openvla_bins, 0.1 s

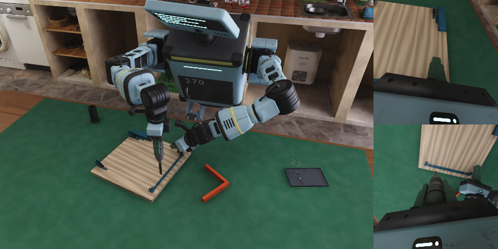R -102 77 1028, -2 79 61, 6 -61 79, 35. L -57 91 1258, -59 27 76, 62 -44 65, 0. Base. Camera 889, -1 -80 -60

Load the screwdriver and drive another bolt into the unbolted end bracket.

123 134 126 127 130 129 58 125 126 134 126 137 127 1 128 128 128
